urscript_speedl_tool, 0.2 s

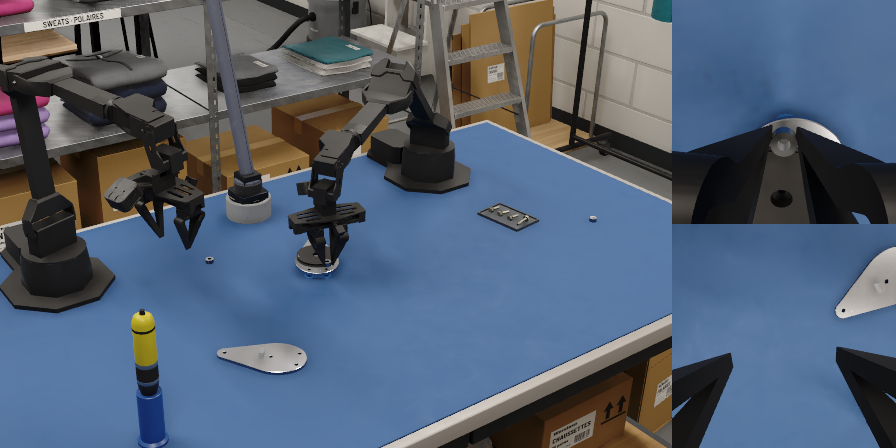R -272 814 1555, 4 100 4, 77 -1 -64, 66. L -7 979 1782, 1 100 0, -92 1 -40, 15. Camera 1016, 0 45 89, 100 -1 0

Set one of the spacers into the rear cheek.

speedl(in_tool([0.000, 0.000, 0.000, 0.00, 0.00, 0.00]), a=5) # right
rq_move(0) # right
speedl(in_tool([0.006, 0.007, 0.004, 0.00, 0.00, 0.00]), a=5) # left
rq_move(213) # left
